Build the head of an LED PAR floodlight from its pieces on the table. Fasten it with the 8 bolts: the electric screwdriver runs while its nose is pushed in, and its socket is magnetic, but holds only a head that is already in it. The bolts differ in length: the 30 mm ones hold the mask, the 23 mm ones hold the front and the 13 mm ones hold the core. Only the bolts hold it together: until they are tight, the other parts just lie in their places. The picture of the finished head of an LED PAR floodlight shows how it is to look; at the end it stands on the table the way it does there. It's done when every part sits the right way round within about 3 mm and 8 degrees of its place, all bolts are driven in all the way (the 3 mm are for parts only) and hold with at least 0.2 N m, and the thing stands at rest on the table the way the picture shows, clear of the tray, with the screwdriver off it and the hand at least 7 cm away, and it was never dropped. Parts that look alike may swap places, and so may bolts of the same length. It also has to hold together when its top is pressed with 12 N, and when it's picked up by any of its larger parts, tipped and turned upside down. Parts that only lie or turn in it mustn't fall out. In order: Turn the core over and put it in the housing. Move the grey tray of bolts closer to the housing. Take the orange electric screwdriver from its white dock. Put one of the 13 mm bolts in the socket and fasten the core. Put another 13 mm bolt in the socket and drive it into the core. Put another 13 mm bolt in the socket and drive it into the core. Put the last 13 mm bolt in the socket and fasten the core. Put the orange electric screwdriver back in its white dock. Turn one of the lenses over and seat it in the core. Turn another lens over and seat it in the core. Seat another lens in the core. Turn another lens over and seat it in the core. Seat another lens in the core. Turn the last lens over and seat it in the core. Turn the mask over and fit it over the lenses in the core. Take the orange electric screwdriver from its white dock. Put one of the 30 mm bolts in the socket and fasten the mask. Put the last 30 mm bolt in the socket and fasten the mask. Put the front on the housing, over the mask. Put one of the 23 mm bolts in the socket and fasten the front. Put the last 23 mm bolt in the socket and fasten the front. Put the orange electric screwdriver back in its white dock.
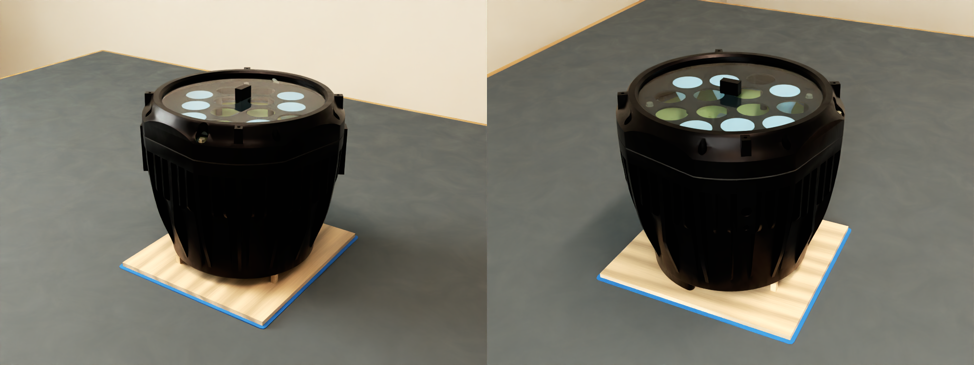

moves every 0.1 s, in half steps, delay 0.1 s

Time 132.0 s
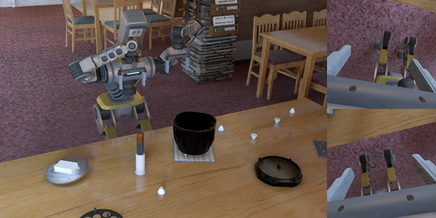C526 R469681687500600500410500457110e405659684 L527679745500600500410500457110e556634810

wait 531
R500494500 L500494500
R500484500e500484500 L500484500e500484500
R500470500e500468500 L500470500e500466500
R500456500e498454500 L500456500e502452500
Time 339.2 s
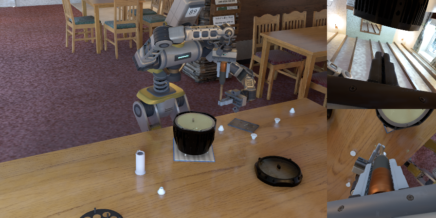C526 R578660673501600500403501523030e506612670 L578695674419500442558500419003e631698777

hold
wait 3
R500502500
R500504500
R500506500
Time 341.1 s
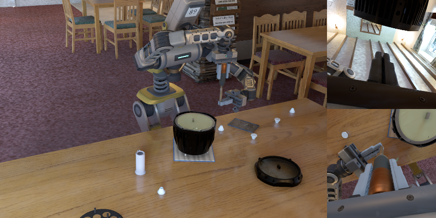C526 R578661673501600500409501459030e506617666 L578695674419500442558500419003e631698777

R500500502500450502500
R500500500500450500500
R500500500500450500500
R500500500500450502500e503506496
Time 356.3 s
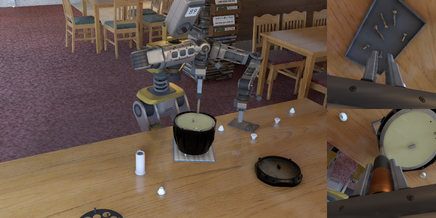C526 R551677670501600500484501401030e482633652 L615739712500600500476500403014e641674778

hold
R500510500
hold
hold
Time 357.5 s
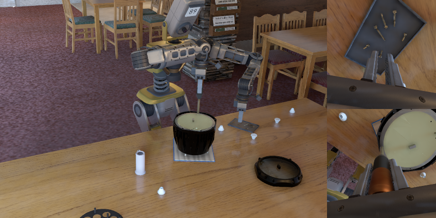C526 R551678670500600500484500401030e482633652 L615739712500600500476500403014e641674778

hold
R500510500
hold
hold
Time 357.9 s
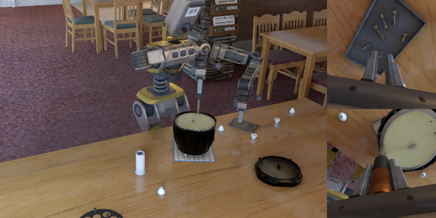C526 R551678670500600500484500401030e482633652 L615739712500600500476500403014e641674778

hold
hold
hold
hold
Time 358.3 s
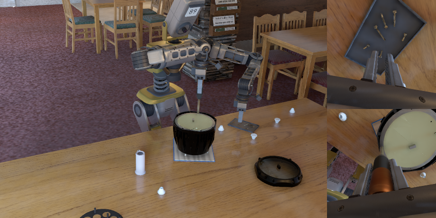C526 R551678670500600500484500401030e482633652 L615739712500600500476500403014e641674778

R500510500
R500512500
hold
hold
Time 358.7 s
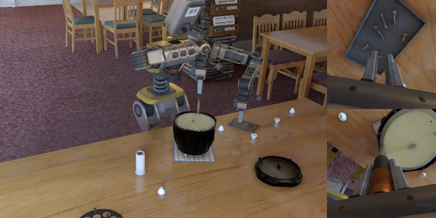C526 R551678670500600500484500401030e482634652 L615739712500600500476500403014e641674778

hold
R500512500
hold
hold
hold
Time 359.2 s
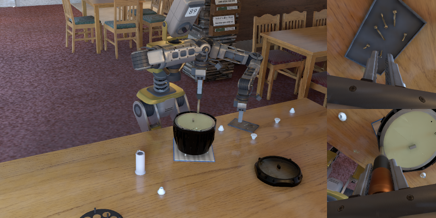C526 R551678670500600500484500401030e482634652 L615739712500600500476500403014e641674778

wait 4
Re514562482
R500508500
R500504498
R500498498
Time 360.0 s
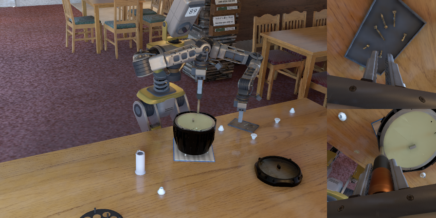C526 R551678670500600500484500401030e484641650 L615739712500600500476500403014e641674778

R500494500
R498490500
R498486500e497486504
R498482502
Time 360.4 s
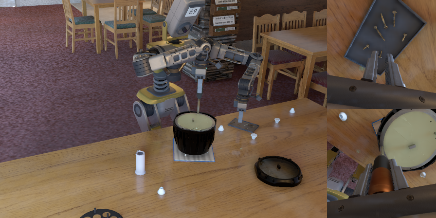C526 R551676670500600501484501401030e484639651 L615739712500600500476500403014e641674778

hold
hold
hold
hold
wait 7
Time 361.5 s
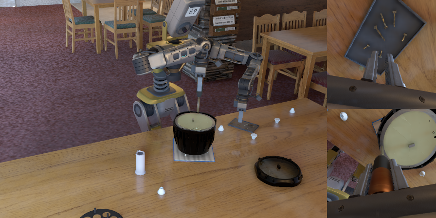C526 R551675670500600501484501401030e484638651 L615739712500600500476500403014e641674778

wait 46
R500494500 L500502500
R500488500 L500506500500500500495
R502474500e499476508 L502514500
R500460500e497460514 L504520501
R500456500 L504520501500500500504
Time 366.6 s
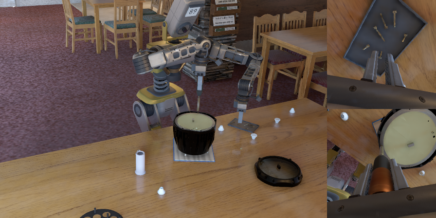C526 R551673670500600501484501401030e484636652 L615740712500600500476500403014e641674778

R500464500 L502518500
R500480500 L500516500
R502490500 L500514500
L500510500
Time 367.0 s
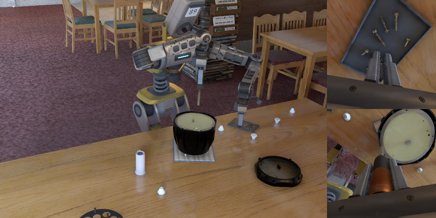C526 R551665670500600501484501401030e484631653 L616744712500600500476500403008e640676778

R500498500 L500506500
hold
hold
hold
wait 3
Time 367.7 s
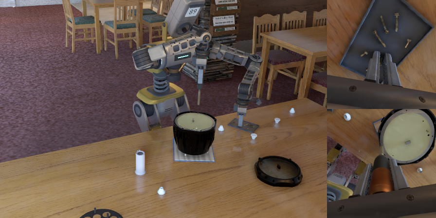C526 R551665670500600500484500401030e484631653 L616745712500600500476500403008e640677778

hold
hold
hold
hold
L500506500500500500492
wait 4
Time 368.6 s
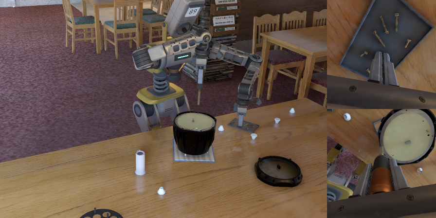C526 R551665670500600500484500401030e484631653 L616745712500600500476500403001e640677778

hold
hold
hold
hold
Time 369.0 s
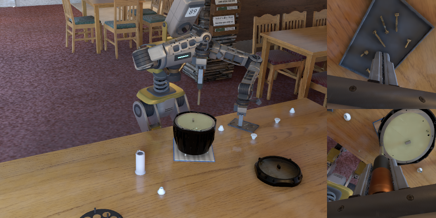C526 R551665670500600500484500401030e484631653 L616745712500600500476500403001e640677778

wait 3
L500504500
R506496499e503488505 L500500500
R514490501 L498494498
R529482506e522470514 L496482497500498502500
